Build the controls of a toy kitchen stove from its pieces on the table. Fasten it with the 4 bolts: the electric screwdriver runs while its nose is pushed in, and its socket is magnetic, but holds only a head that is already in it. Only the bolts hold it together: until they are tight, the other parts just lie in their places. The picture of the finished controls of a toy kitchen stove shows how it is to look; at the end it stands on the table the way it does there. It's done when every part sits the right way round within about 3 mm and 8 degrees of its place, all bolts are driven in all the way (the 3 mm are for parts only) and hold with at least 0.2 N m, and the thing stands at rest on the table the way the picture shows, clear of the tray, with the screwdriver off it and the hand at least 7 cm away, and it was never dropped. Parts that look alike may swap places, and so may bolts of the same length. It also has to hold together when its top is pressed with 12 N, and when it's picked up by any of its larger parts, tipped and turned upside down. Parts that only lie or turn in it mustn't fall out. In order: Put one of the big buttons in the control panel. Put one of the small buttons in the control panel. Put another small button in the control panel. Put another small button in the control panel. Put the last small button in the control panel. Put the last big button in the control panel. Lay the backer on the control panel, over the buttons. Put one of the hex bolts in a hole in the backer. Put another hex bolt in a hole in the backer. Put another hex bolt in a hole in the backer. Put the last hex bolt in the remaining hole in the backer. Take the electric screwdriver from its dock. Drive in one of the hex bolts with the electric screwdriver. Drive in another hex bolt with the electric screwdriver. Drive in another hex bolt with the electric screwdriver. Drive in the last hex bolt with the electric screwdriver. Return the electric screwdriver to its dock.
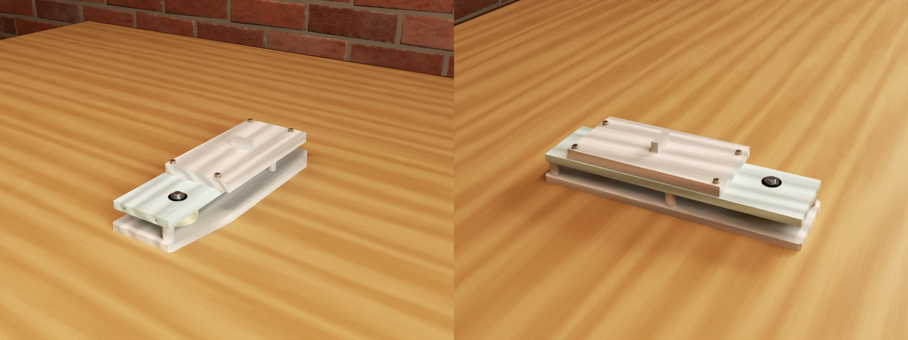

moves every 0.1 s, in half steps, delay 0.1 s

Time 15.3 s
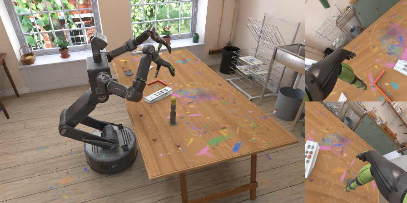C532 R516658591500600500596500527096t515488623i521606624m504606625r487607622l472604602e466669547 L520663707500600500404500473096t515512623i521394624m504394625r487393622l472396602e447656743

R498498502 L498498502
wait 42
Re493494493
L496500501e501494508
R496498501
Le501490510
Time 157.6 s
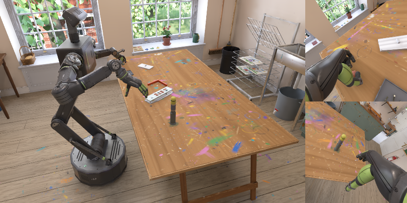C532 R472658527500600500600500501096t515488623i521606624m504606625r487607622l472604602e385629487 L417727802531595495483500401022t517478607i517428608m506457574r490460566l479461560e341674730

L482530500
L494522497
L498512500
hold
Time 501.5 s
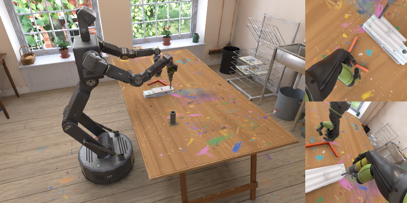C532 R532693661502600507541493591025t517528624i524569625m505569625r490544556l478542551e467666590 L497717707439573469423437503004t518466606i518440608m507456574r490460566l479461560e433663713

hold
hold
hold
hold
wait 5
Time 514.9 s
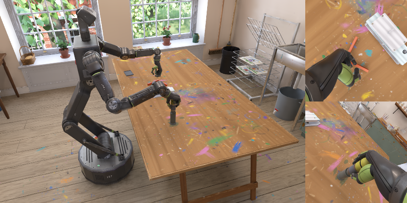C532 R529701558503600506586495551025t517528624i525568625m505569625r490544556l478542551e438674524 L497717707439573469423437503004t518466606i518440608m507456574r490460566l479461560e433663713

hold
R498498500t501516496i498492498m500492498
Rt500503500i500499500m500499500
Rt500498500i500502500m500502500
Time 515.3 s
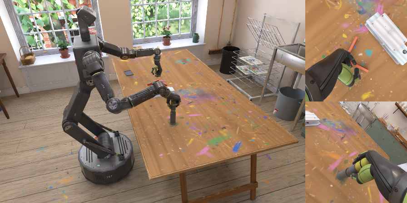C532 R529701558503600506586495551026t516527624i524568625m505569626r490544556l478542551e438674524 L497717707439573469423437503004t518466606i518440608m507456574r490460566l479461560e433663713

Rt500497500i500504500m500504500
Rt500491500i500507500m500507500r500499501l500499501
Rt499482500i500516500m500516500r500500503l501498503
Rt499486500i499512500m501511499r500499504l500498505
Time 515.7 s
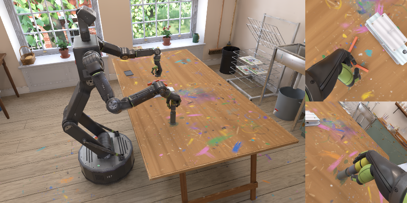C532 R529701558503600506586495551039t516521624i525574625m505576626r490543557l478541552e438674524 L497717707439573469423437503004t518466606i518440608m507456574r490460566l479461560e433663713

Rm501506499r500496505l500499503
Rr500497504l500500502
Rr500499504l500500502
R498494502r500501503
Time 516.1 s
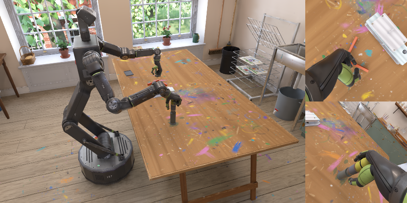C532 R529701558503600505586495551060t515509624i524585625m506584625r490540563l478539556e438674524 L497717707439573469423437503004t518466606i518440608m507456574r490460566l479461560e433663713

R496480501r500500502
R496460499r500500502l501500502
R496438497
R496422497
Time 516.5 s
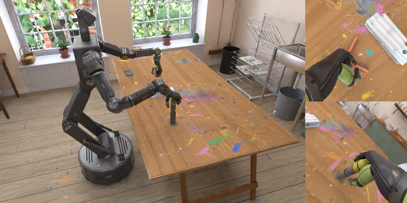C532 R529696558503600505586495551060t515509624i524585625m506584625r490540566l479539558e439673523 L497717707439573469423437503004t518466606i518440608m507456574r490460566l479461560e433663713

R496412497l500500501
R496414497
R496430497
R496452497
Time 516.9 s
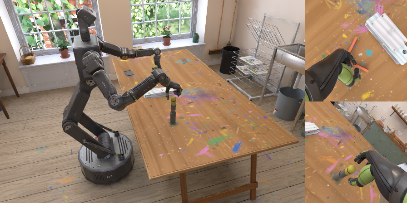C532 R529678557503600505586495551060t515509624i524585625m506584625r490540566l479539559e443666521 L497717707439573469423437503004t518466606i518440608m507456574r490460566l479461560e433663713

R496476499
hold
R498498502
hold
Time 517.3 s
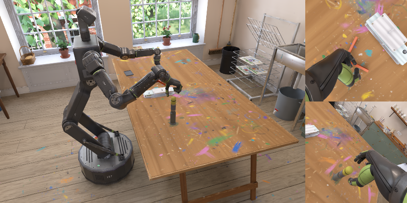C532 R529674556503600505586495551060t515509624i524585625m506584625r490540566l479539559e445664520 L497717707439573469423437503004t518466606i518440608m507456574r490460566l479461560e433663713

hold
hold
hold
hold
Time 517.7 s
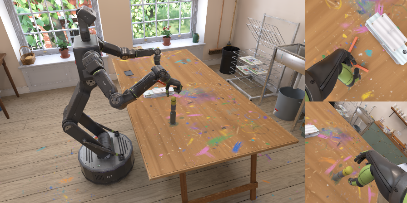C532 R529674556502600506586495551060t515509624i524585625m506584625r490540566l479539559e445664520 L497717707439573469423437503004t518466606i518440608m507456574r490460566l479461560e433663713

hold
hold
hold
hold
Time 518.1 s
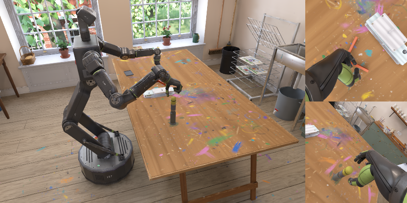C532 R529674556503600506586495551060t515509624i524585625m506584625r490540566l479539559e445664520 L497717707439573469423437503004t518466606i518440608m507456574r490460566l479461560e433663713

done
